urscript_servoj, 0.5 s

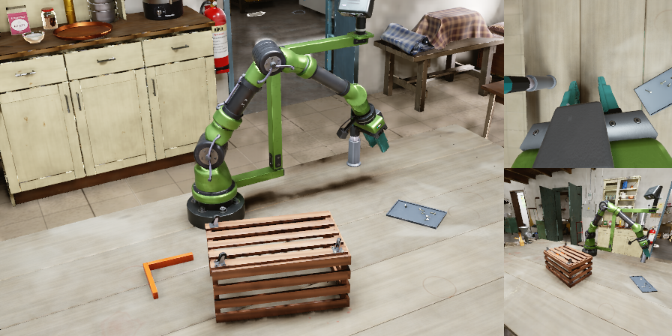R joints -59 28 26 100 -11 30 -25, 63 526 132, -9 49 -87, 99 17 0, 37. Camera 1514 -548 981, -81 36 -46, 42 90 -4
servoj([-1.0248, 0.4903, 0.4514, 1.7502, -0.1982, 0.5211, -0.4410])
rq_move(154)

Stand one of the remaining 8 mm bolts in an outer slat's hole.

servoj([-1.1317, 0.5538, 0.4095, 1.6610, -0.8534, 0.7455, 0.6899])
rq_move(165)
